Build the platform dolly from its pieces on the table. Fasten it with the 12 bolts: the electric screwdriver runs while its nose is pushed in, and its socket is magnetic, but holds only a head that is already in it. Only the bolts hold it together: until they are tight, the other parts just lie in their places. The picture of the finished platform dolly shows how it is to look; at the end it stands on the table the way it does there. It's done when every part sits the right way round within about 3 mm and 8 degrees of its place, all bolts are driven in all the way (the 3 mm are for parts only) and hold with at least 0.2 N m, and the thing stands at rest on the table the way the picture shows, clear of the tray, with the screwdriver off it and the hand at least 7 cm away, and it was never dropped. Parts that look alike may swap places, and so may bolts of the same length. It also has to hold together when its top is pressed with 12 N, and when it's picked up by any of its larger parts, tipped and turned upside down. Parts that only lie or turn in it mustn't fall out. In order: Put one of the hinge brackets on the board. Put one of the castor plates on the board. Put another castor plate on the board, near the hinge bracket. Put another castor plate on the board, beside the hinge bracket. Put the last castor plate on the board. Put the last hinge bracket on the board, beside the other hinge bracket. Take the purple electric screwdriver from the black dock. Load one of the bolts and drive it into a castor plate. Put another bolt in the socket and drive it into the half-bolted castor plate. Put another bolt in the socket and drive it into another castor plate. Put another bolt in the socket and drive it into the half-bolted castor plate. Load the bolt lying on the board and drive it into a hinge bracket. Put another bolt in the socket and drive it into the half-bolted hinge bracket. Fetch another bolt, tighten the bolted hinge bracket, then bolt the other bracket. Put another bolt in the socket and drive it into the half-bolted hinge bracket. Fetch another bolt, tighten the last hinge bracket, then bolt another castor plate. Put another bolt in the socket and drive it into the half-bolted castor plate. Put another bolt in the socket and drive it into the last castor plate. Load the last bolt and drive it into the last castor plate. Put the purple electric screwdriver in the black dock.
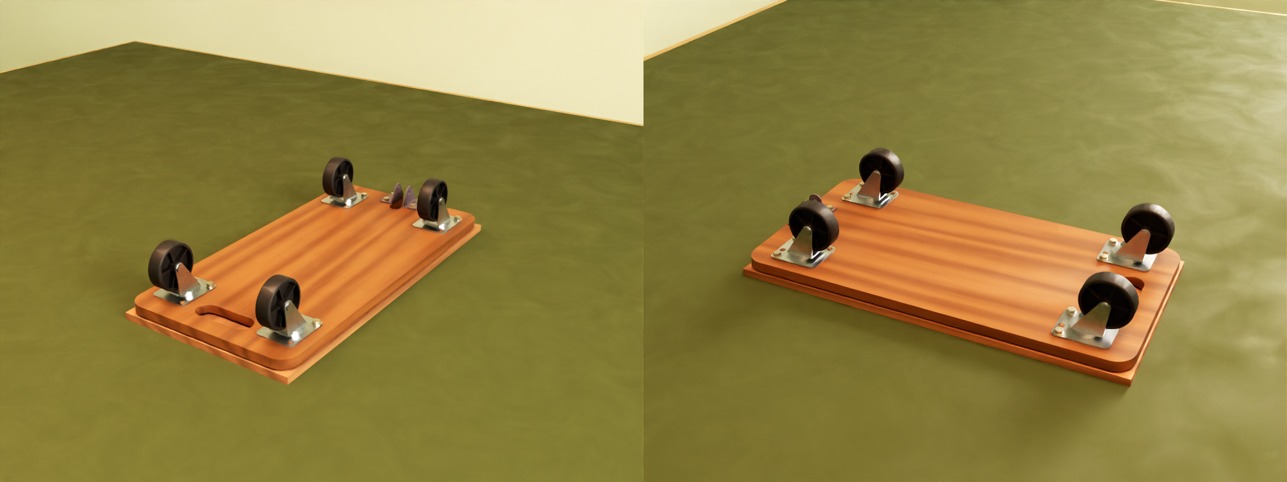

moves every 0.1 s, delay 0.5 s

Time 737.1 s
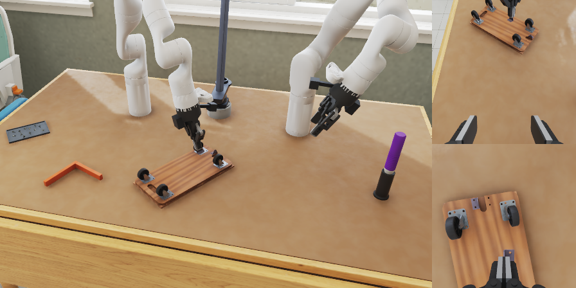C535 R488693518517599497554488417000e441559565 L576655491456589509521500598065e621553555

R500514500500500500500 L553491496498500488500
R501507500 L551493496498500488500
L547495497497500489500
L537501498498500491500
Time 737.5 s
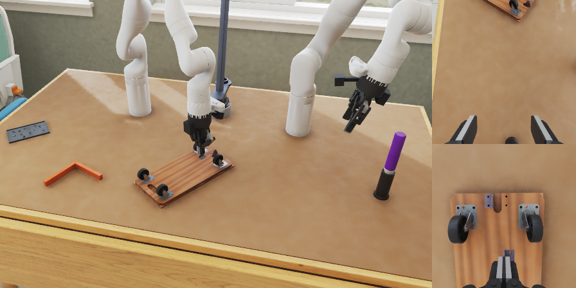C535 R490703521500600500568500426000e456566561 L601651490475597505521500598065e618551560

L527507498499500493500
L514510498499501496500
R500500500 L506510499
L501507500500500499500
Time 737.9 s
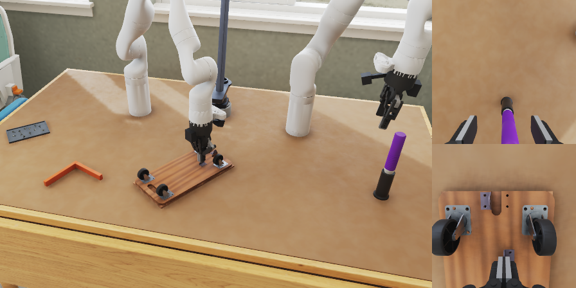C535 R490708521500600501568501426000e457568559 L620647488489599502521500598065e618550562

hold
hold
hold
hold
